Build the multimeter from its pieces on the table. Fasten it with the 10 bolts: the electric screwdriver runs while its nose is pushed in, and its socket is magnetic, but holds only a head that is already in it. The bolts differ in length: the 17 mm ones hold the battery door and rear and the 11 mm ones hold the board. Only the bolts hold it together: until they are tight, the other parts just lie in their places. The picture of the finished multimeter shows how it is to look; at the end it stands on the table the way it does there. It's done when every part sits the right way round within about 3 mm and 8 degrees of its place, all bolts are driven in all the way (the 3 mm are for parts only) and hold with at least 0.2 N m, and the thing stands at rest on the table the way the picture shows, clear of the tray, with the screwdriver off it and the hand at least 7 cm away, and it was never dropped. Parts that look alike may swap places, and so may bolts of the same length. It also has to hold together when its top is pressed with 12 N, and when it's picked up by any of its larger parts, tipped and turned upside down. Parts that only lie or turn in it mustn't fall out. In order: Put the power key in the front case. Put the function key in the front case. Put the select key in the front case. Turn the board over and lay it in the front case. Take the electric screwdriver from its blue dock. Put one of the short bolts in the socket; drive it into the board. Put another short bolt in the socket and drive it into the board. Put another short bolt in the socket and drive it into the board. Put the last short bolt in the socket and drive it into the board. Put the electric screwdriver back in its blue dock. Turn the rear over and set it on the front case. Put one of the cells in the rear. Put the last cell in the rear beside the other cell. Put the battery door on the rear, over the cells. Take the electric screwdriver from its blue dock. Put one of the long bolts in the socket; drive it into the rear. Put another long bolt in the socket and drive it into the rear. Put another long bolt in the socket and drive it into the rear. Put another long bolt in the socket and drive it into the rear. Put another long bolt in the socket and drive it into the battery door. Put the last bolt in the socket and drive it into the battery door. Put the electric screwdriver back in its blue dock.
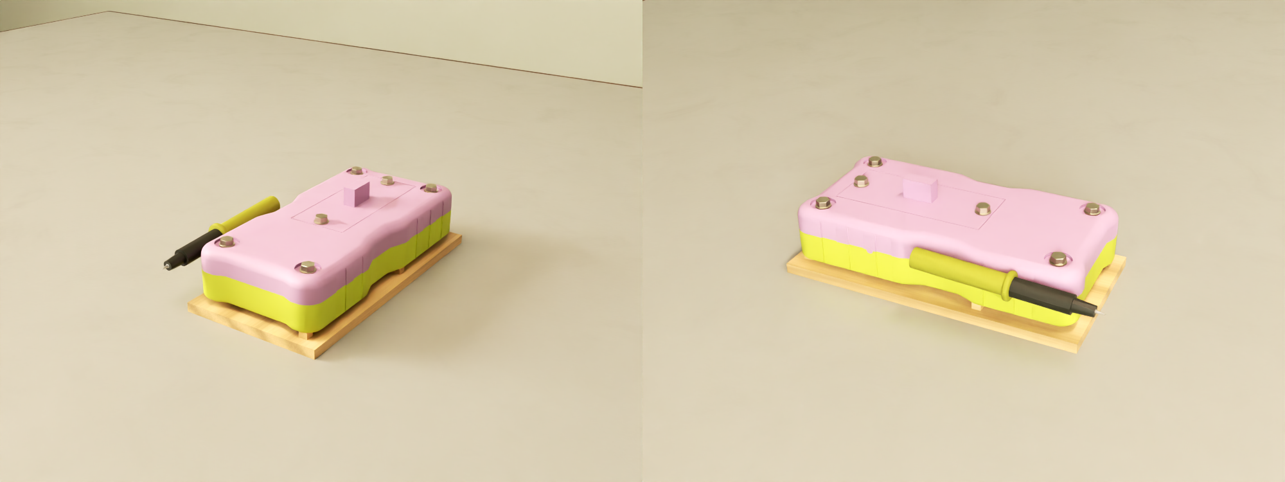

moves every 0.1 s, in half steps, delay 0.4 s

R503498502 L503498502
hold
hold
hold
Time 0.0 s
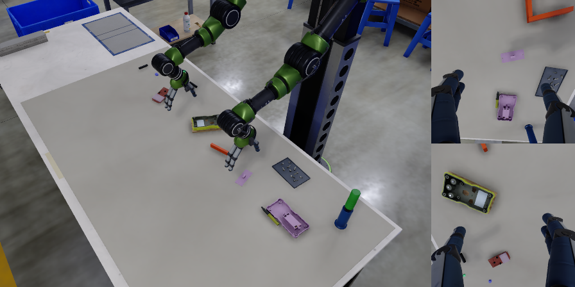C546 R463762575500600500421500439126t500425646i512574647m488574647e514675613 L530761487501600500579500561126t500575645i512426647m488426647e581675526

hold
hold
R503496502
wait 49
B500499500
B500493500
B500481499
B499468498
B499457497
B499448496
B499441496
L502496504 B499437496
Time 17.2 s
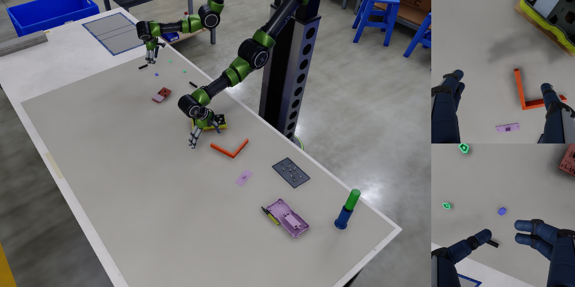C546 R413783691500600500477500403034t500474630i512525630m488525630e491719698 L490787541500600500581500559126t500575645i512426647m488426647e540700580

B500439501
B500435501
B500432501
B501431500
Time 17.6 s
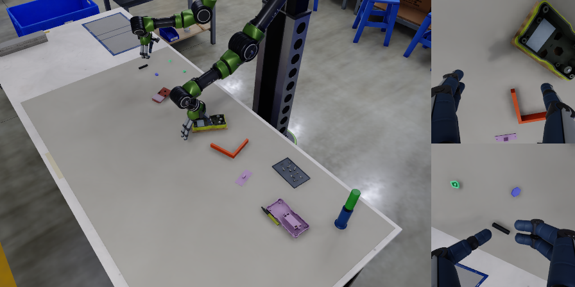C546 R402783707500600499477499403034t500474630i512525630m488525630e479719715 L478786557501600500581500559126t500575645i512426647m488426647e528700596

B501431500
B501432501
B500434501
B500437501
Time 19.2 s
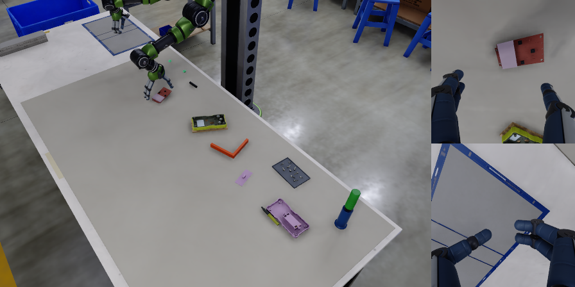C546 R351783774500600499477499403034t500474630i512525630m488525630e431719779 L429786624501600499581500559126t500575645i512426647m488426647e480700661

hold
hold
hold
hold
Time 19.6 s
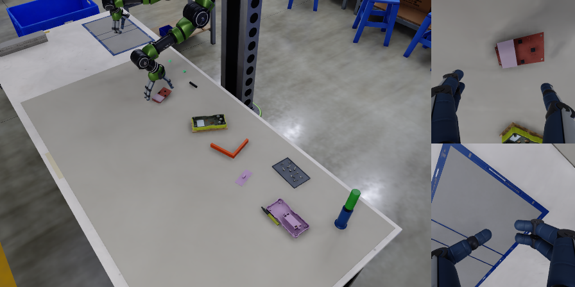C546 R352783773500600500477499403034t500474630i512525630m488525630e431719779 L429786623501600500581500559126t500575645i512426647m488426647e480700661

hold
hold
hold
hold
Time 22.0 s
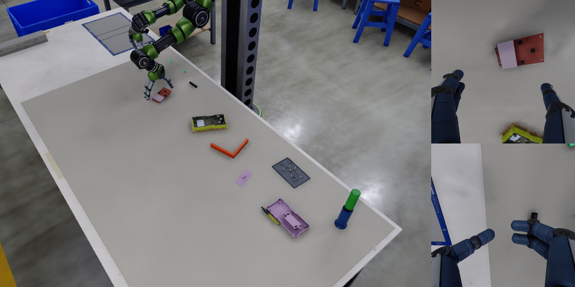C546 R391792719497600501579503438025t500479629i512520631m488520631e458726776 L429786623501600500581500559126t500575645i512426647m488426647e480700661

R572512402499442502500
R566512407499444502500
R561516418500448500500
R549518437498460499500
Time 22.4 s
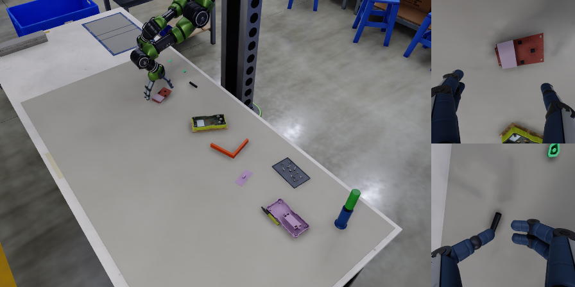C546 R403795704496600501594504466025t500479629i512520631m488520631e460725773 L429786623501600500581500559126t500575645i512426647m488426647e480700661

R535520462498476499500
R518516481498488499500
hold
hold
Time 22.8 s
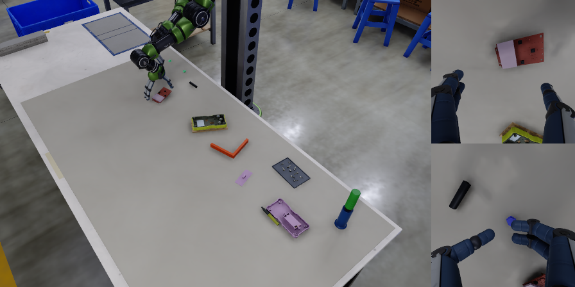C546 R413798689495600501600505497025t500479629i512520631m488520631e461724768 L429786623501600500581500559126t500575645i512426647m488426647e480700661

hold
hold
hold
hold
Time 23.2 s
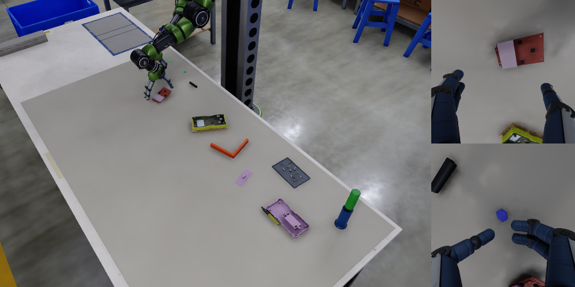C546 R416800686496600500600504502025t500479629i512520631m488520631e461724766 L429786623501600500581500559126t500575645i512426647m488426647e480700661

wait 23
R502504504
R501512508499500502500
R501522511
R502528514
R500526510
R501518506
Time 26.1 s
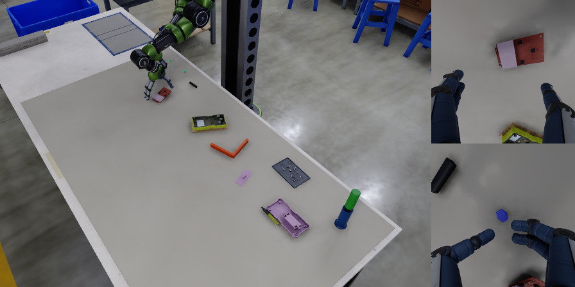C546 R416801686496600500600504502025t500479629i512520631m488520631e461724767 L429786623501600500581500559126t500575645i512426647m488426647e480700661

R500510503
hold
hold
hold
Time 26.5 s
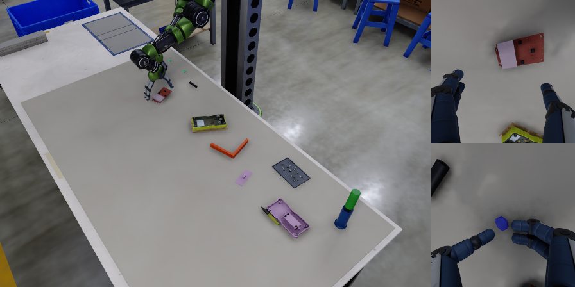C546 R416806688495600499600505502025t500479629i512520631m488520631e461724767 L429786623501600500581500559126t500575645i512426647m488426647e480700661

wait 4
R502500501
R502502501
R502504501
hold
R502502501
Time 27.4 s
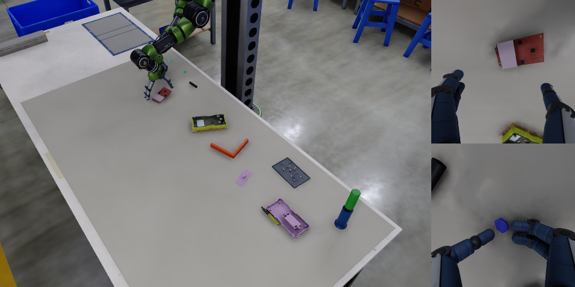C546 R416806688495600499600505502025t500479629i512520631m488520631e461724767 L429786623501600500581500559126t500575645i512426647m488426647e480700661

R502502501
hold
R500502503
R500502503
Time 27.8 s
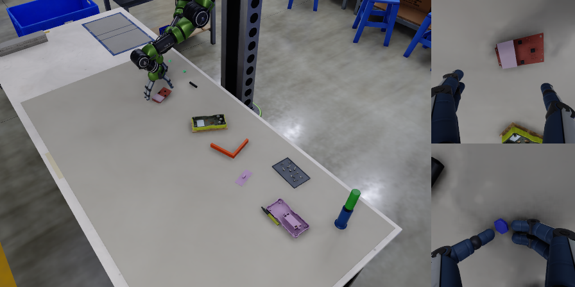C546 R416807688495600499600505502025t500479629i512520631m488520631e461724767 L429786623501600500581500559126t500575645i512426647m488426647e480700661

R500504503
R500504503
R502498501
R500498503
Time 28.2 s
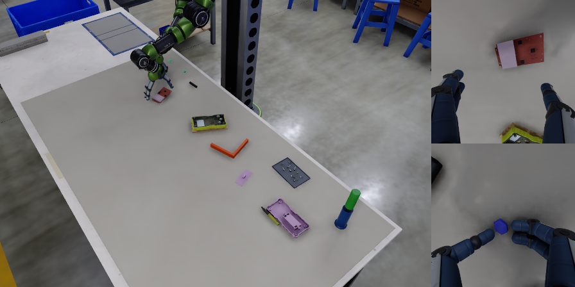C546 R416808688495600499600505502024t500479629i512520630m488520630e461724767 L429786623501600500581500559126t500575645i512426647m488426647e480700661

hold
hold
hold
hold
hold
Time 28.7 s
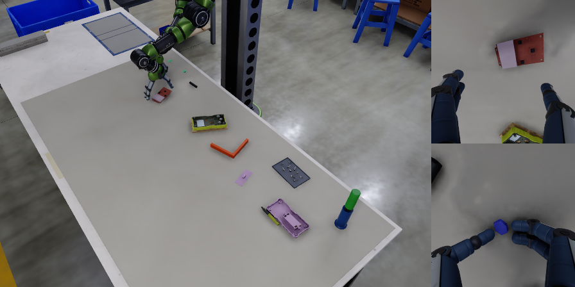C546 R416808688495600499600505502025t500479629i512520630m488520630e461724767 L429786623501600500581500559126t500575645i512426647m488426647e480700661

hold
R500496500
R500494500
R500492500
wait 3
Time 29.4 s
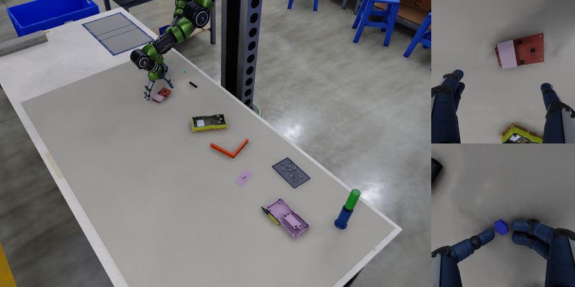C546 R416807688495600499600505502025t500479629i512520630m488520630e461724767 L429786623501600500581500559126t500575645i512426647m488426647e480700661

Rt500505500i500495500m500495500
hold
Rt500505500i500495500m500495500
Rt500505500i500495500m500495500
Rt500505500i500495500m500495500
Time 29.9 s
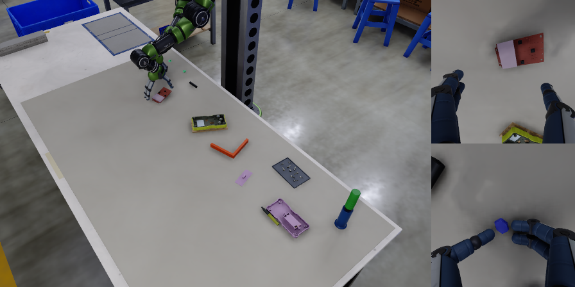C546 R416807688495600499600505502023t500480629i512519630m488519630e461724767 L429786623501600500581500559126t500575645i512426647m488426647e480700661

Rt500505500i500495500m500495500
Rt500505500i500495500m500495500
Rt500505500i500500499m500495500
Rt500500499i500500499m500495500
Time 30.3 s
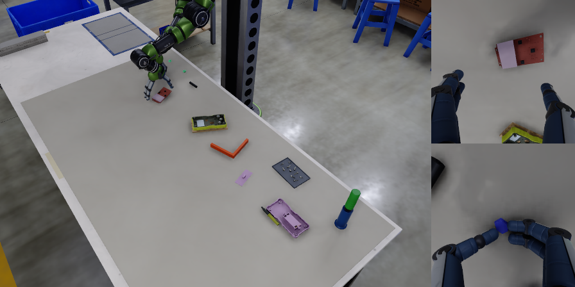C546 R416807688495600499600505502008t500487629i512513631m488512630e461724767 L429786623501600500581500559126t500575645i512426647m488426647e480700661

Rt500501499i500498499m500500499
Rt500503498i500495498m500500499
Rt500505498i500494498m500499499
R502502504t500507496i500493497
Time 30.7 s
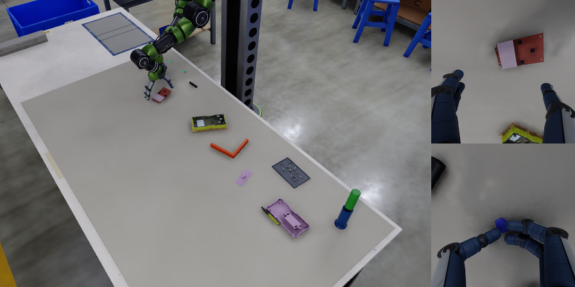C546 R415807688495600499600505502004t500489630i512514631m488507631e461724767 L429786623501600500581500559126t500575645i512426647m488426647e480700661

R502504504m500498499
R502506504
hold
R502504504t500506497
R503502502
R502498501
R502496501
R502492501
R503488502
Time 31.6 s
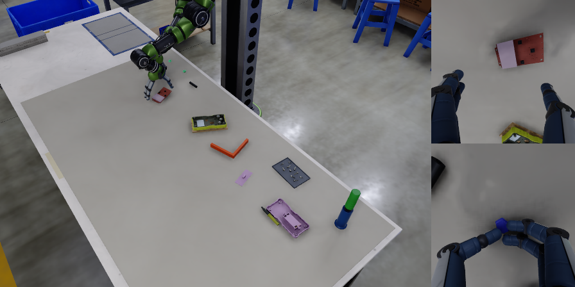C546 R415807688495600499600505502003t500489629i512513631m488505629e461724767 L429786623501600500581500559126t500575645i512426647m488426647e480700661

R503488502
R502490501i500492496
hold
hold
hold
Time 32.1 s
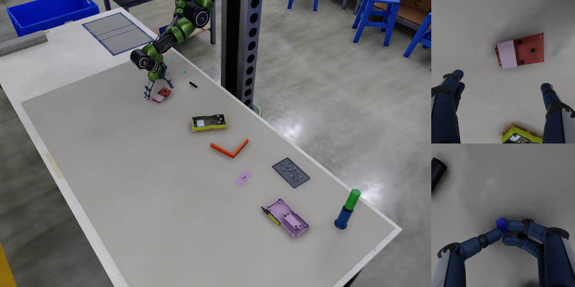C546 R416806688495600499600505502003t500489629i512514632m488505629e461724767 L429786623501600500581500559126t500575645i512426647m488426647e480700661

hold
hold
hold
hold
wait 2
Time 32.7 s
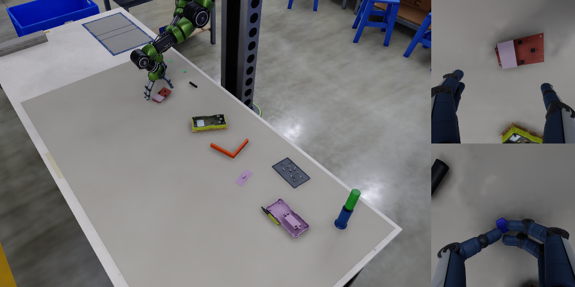C546 R416805688495600499600505502003t500489629i512514632m488505629e461724767 L429786623501600500581500559126t500575645i512426647m488426647e480700661

hold
Rt500505498
hold
hold
Rt500505497
hold
Ri500492495
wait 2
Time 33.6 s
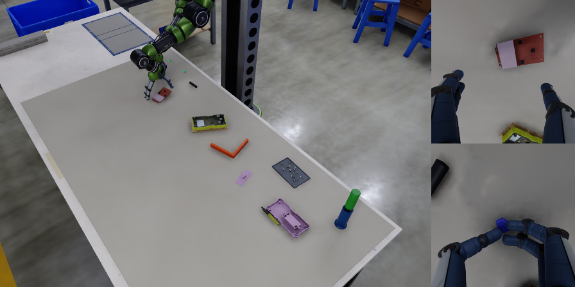C546 R416805688495600499600505502003t500489630i512514632m488505629e461724767 L429786623501600500581500559126t500575645i512426647m488426647e480700661

hold
hold
Ri500492496
hold
hold
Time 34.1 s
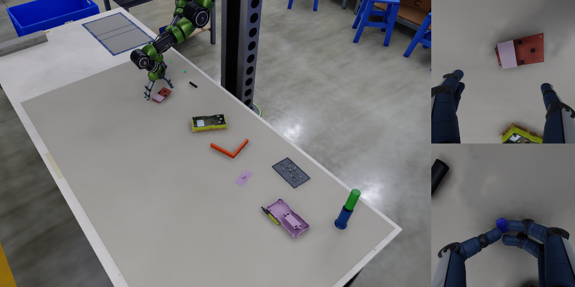C546 R416805688495600499600505502003t500489630i512514631m488505629e461724767 L429786623501600500581500559126t500575645i512426647m488426647e480700661

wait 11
R500490503 L496500499498500503500
R499476502 L489500494495500506500t500497500i500504500m500504500
R500456503 L485500496494500511500t500488500i500512500m500512500
R503440502498500496500 L488498503496500515500t500488500i500512500m500512500
R502440507496500489500 L486498517500500520500t500489500i500511500m500511500
R497448510492500481500 L485498526502500527500t500489500i500511500m500511500
R494464518489502471500 L481498531503500535500t500489500i500511500m500511500
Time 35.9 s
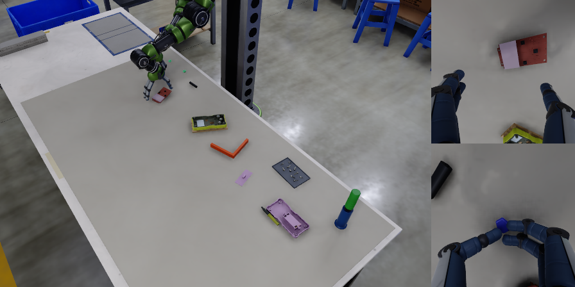C546 R415802688495600499600505502003t500489630i512514631m488505629e461725768 L427787622498600498580503559122t500570646i512432647m488432647e480700661

R491474521484502465500 L480498535504500541500t500489500i500511500m500511500
R491484524484504459500 L484496546508502542500t500489499i500511498m500511498
R491486521484504459500 L495492562514502541500t500489494i500511493m500511493
R491484521484504459500 L505490575519504540500t500489489i500512488m500512488
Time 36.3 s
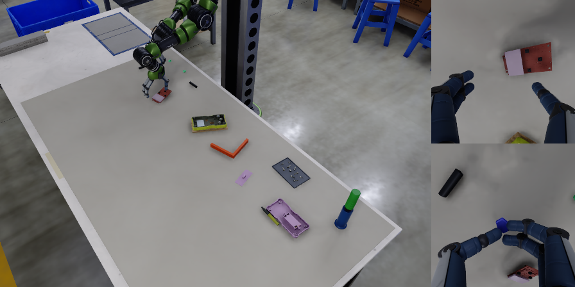C546 R416792689505600495600495502003t500489630i512514631m488505629e461725772 L424787626483599498579515559092t500555646i512446647m488446647e487707666

R493484522482502461500 L513490587523504538500t500487485i500512486m500512486
R493484522481502460500 L518488593527508537500t500488489i500511490m500511490
R493484522481504460500 L522488598528510535500t500489494i500511495m500511495
R491484521484504459500 L523490600531510535500t500501500i500499500m500499500
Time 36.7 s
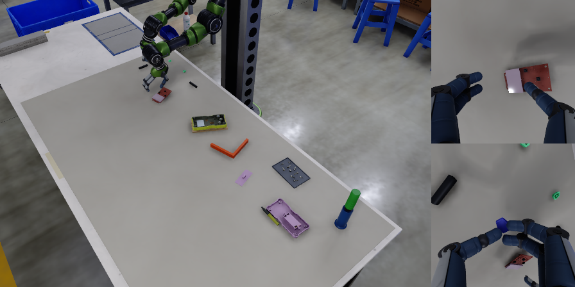C546 R414790693529595485596471501003t500489630i512514631m488505629e460726775 L422786635460591505574530560062t500541640i512462640m488462640e499717674

R492484519484504459500 L523494600530510533500t500491496i500506498m500506498
R494486518484502459500 L519496596528510535500t500484491i500512495m500512495
R492488519482502461500 L512498591524508537500t500478487i500517493m500517493
R494488521482502461500 L506498586523506538500t500485492i500513495m500513495
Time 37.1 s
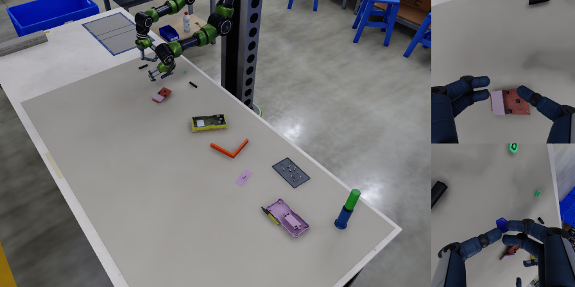C546 R413787696552581473585447504003t500489630i512514631m488505629e457726776 L425783654440577524570535562040t500530630i512472631m488472631e511723683

R494488521482504461500 L504498582522504540500t500509507i500494504m500494504
R495488519482504458500 L502496578521504542500
R495490519482504458500 L502498575521502542500t500513508
R494488518484502459500 L499498576521502542500
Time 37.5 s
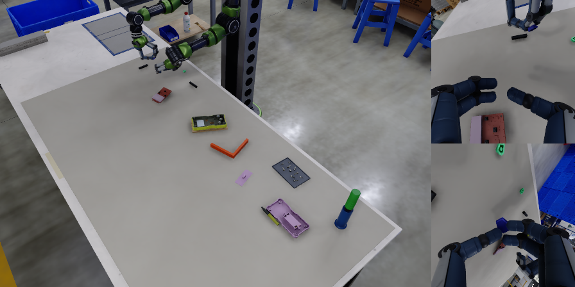C546 R413784699568565466572431509003t500489630i512514631m488505629e452725776 L427783669429560536566539564005t500509619i512487625m488487625e521726690

R495488519484502459500 L498498577521502542500
R495486519482502461500 L497496579521502542500
R495488519482504461500 L498496580519502540500
R497488520482504461500 L490496574517502536500
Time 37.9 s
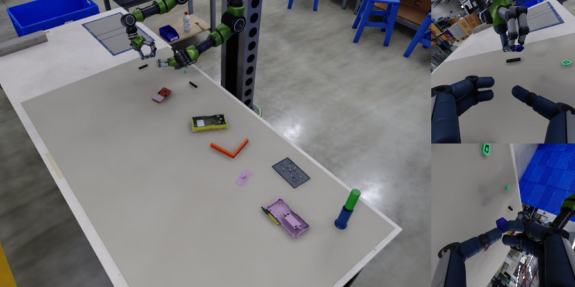C546 R412782702580543459552416516003t500489630i512514631m488505629e446723775 L426782682417536543556546569028t500523629i512478630m488478630e528727696

R496488518484504462500 L483498563513502528500
R499490514488502470500 L477498546508500519500
R500492510492502478500 L478500531505500509500
L485500516
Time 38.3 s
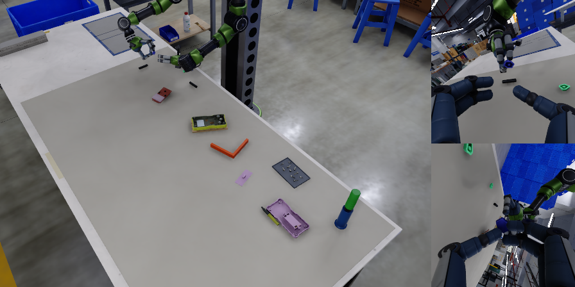C546 R411780705587518454532408524003t500489630i512514631m488505629e438721773 L425781696412510547546550574029t500524629i512477631m488477631e530727698

R502498504
hold
R502498501
hold
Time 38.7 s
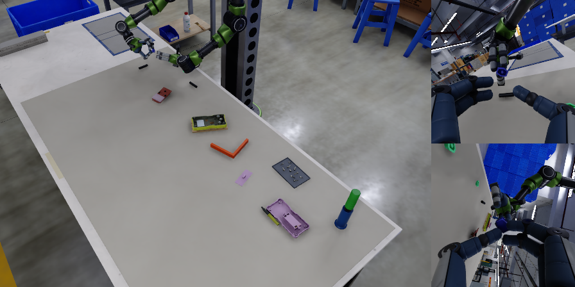C546 R411778707588501452517406530003t500489630i512514631m488505629e433719772 L421781703412500548542550576029t500524629i512477631m488477631e528727697

hold
hold
R502498501498500499500
hold
hold
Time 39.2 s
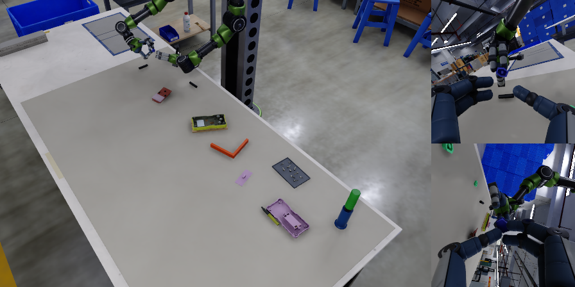C546 R411778707588501452517406530003t500489630i512514631m488505629e433719772 L421781703412501548542550576029t500524629i512477631m488477631e528727697

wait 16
L502498501
L495496503
L488494506500502500500
L479492511
L470490515500504497500
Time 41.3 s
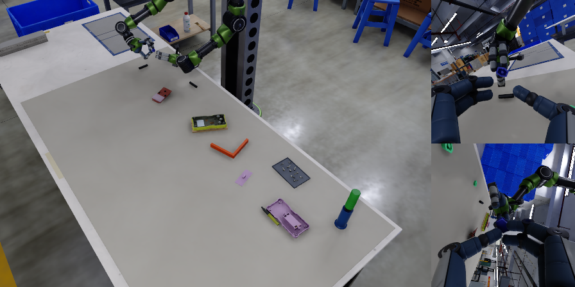C546 R411778707588500452517406531003t500489630i512514631m488505629e432718772 L421781703412501548542550576029t500524629i512477631m488477631e528727697

L470490515500504497500
L475492513
hold
L495498503
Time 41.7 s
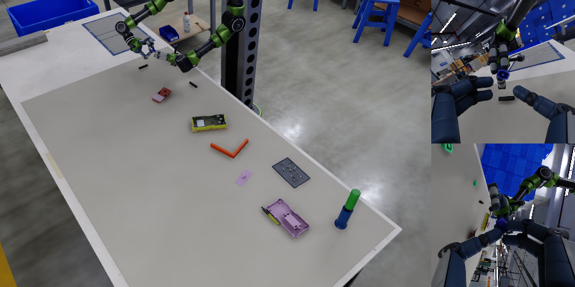C546 R411778707588500452517406531003t500489630i512514631m488505629e432718772 L418780704413501549543550575029t500524629i512477631m488477631e526727697

hold
hold
hold
hold
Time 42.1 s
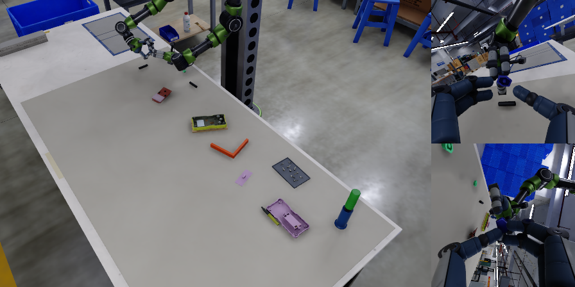C546 R411778707588500452517406531003t500489630i512514631m488505629e432718772 L414779706413502550544550575029t500524629i512477631m488477631e523726696

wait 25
L500498503501502498500
L499498504501502496500
L495498506502502494500
L491498508502502494500
L491498508502504494500
L492498507
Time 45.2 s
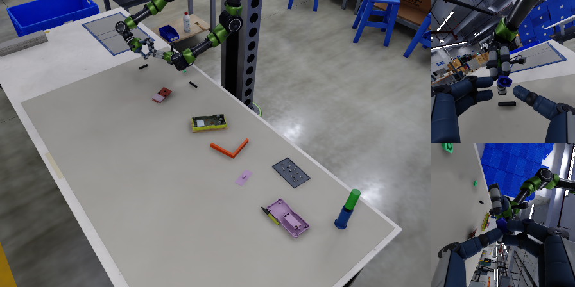C546 R411778707588500452517406531003t500489630i512514631m488505629e432718772 L414779706414502551545549575029t500524629i512477631m488477631e523726695

L496498505502502497500
hold
hold
hold
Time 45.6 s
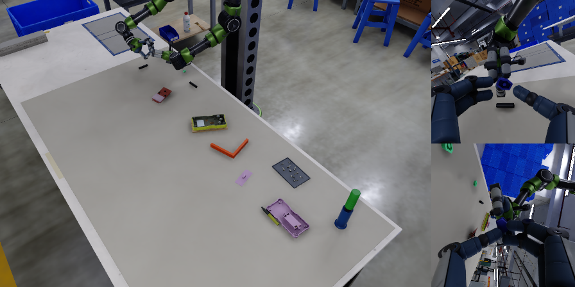C546 R411778707588500452517406531003t500489630i512514631m488505629e432718772 L412779708415505552548546574029t500524629i512477631m488477631e521726695

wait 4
Lt500498500i500502500m500502500
Lt500495500i500505500m500505500
hold
Lt500495500i500505500m500505500
Lt500495500i500505500m500505500
Lt500495500i500505500m500505500
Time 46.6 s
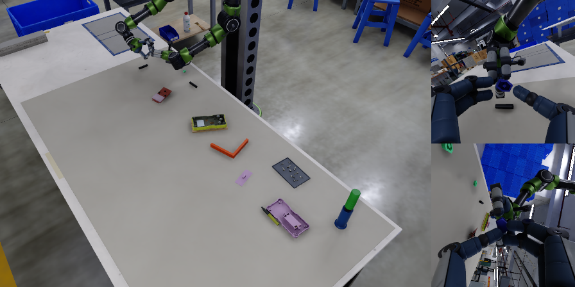C546 R411778707588500452517406531003t500489630i512514631m488505629e432718772 L412779708415505552549545575027t500523629i512478631m488478631e520726695

Lt500495500i500505500m500505500
Lt500495500i500501500m500505500
Rt500504498 Lt500494499i500500499m500505500
Ri500491495 Lt500494499m500505500
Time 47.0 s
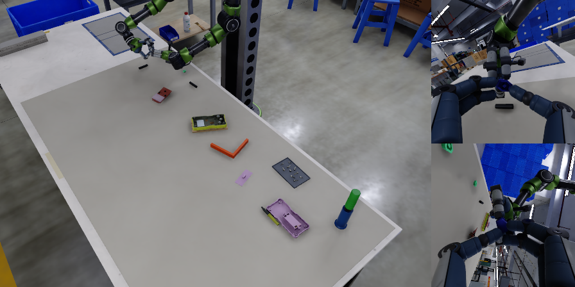C546 R411778707588500452517406531003t500490630i512514631m488505629e432718772 L412779708415505552549545575015t500516629i512484631m488484631e520726695

R504500501 Lt500494499m500505500
Lt500493499m500500499
Lm500499499
Lt500497497m500501499
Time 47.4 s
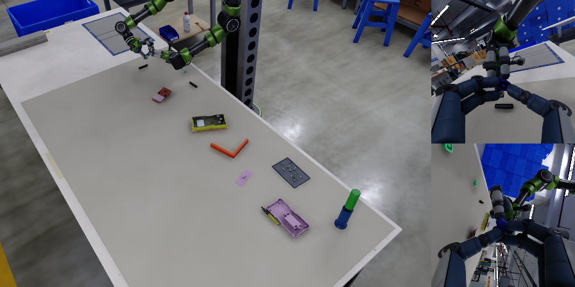C546 R410778707588500452517406531003t500490630i512514631m488505629e432718772 L412779708415505552549545575009t500514631i512484631m488490631e520726695

Lt500495496i500504499m500504499
Li500504498
hold
hold
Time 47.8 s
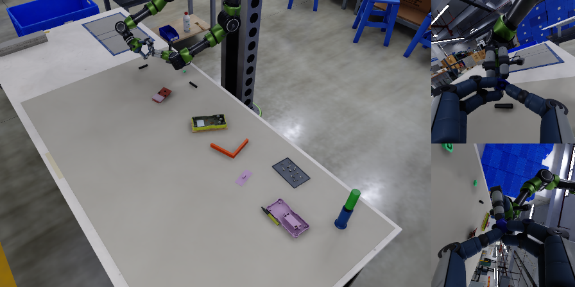C546 R410778707588500452517406531003t500490630i512514631m488505629e432718772 L412779708415505552549545575008t500512632i512483631m488491630e521726695

Rt500502499i500496498
Rt500500501i500499500
Rt500498500i500502500m500502500
Rt500497500i500503500m500503500
